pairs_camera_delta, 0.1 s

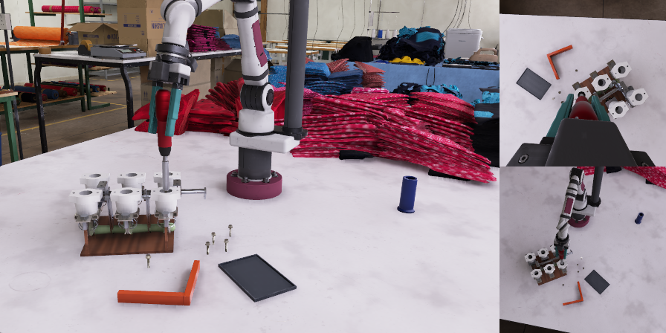R -186 -78 971, -15 99 6, -87 -17 46, 35. Camera 495, 3 -95 -30

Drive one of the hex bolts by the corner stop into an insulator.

position x=+0 y=+6 z=+2 rotation rx=+0.1 ry=+0.0 rz=-0.1 grip=-10
